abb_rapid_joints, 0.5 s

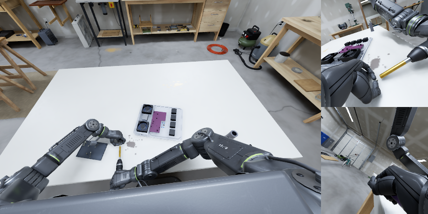R joints 39 3 -120 80 57 18 -9, 163 221 776, -20 63 -75, 0 76 64, 0, tips 30 55 85, 17 32 57, 4 30 59, -7 24 58, -18 23 57. L joints 20 43 -44 77 94 -69 -63, 371 212 757, -38 -10 -92, -24 97 0, 0, tips 15 -32 89, 16 -47 91, 6 -37 55, -9 -35 49, -18 -34 45. Torso joints 793. Base. Head -6 54. Camera 125 -6 1453, 58 -6 -81, -10 -99 0
T_ROB_R: MoveAbsJ [39.5,3.4,-119.7,79.7,57.5,17.9,-9.1], vmax, fine, tool0;
T_ROB_R: g_MoveTo 0.0;
T_ROB_R: Set_thumb [29.8,54.9,85.3];
T_ROB_R: Set_index [16.7,31.7,57.4];
T_ROB_R: Set_middle [4.3,29.6,59.5];
T_ROB_R: Set_ring [-7.2,24.0,57.6];
T_ROB_R: Set_little [-17.7,23.2,56.9];
T_ROB_L: MoveAbsJ [19.8,43.0,-44.4,77.4,94.0,-69.4,-63.3], vmax, fine, tool0;
T_ROB_L: g_MoveTo 0.0;
T_ROB_L: Set_thumb [14.7,-31.5,89.4];
T_ROB_L: Set_index [16.3,-47.4,90.7];
T_ROB_L: Set_middle [5.7,-37.4,54.9];
T_ROB_L: Set_ring [-8.8,-35.0,49.1];
T_ROB_L: Set_little [-17.9,-34.1,44.6];
Set_torso [792.9];
Set_base [0.0,0.0,0.0];
Set_head [-5.9,54.0];

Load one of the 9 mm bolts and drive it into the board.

T_ROB_R: MoveAbsJ [39.4,3.6,-119.3,79.9,57.5,17.4,-9.7], vmax, fine, tool0;
T_ROB_R: Set_thumb [29.0,57.0,83.9];
T_ROB_R: Set_index [16.7,37.7,46.4];
T_ROB_R: Set_middle [4.0,37.6,43.9];
T_ROB_R: Set_ring [-9.2,35.0,42.6];
T_ROB_R: Set_little [-18.7,34.2,36.9];
T_ROB_L: MoveAbsJ [19.8,42.9,-44.4,77.1,94.1,-69.4,-63.6], vmax, fine, tool0;
T_ROB_L: Set_thumb [13.6,-30.6,90.2];
T_ROB_L: Set_index [16.2,-47.8,90.6];
T_ROB_L: Set_middle [5.7,-36.9,55.1];
T_ROB_L: Set_ring [-8.4,-35.0,49.2];
T_ROB_L: Set_little [-17.5,-34.1,44.9];
Set_base [0.0,-0.1,0.0];
